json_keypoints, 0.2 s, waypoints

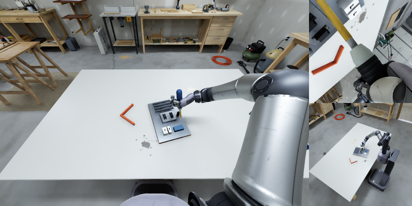R 543 -111 959, 69 67 -28, -73 63 -27, 0, tips 14 55 98, 18 60 105, 4 32 102, -10 44 100. Base. Head 0 50. Camera 129 -2 1407, 65 0 -76, 0 -100 0
{"arm": {"points": [460.4, -192.0, 992.2, 550.0, -117.5, 961.7, 535.4, -105.0, 956.2], "thumb": [14.2, 55.4, 98.1], "index": [17.8, 60.4, 104.9], "middle": [4.2, 31.9, 101.7], "ring": [-10.3, 43.7, 100.3]}, "base": [0.0, 0.0, 0.000], "head": [-0.001, 0.866]}

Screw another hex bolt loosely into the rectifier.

{"arm": {"points": [495.4, -174.7, 985.8, 586.5, -97.7, 969.8, 572.3, -84.4, 965.6], "thumb": [15.3, 66.0, 91.7], "index": [17.3, 54.0, 103.1], "middle": [4.7, 28.5, 99.3], "ring": [-10.3, 44.5, 100.8]}, "base": [0.0, -0.1, 0.000]}
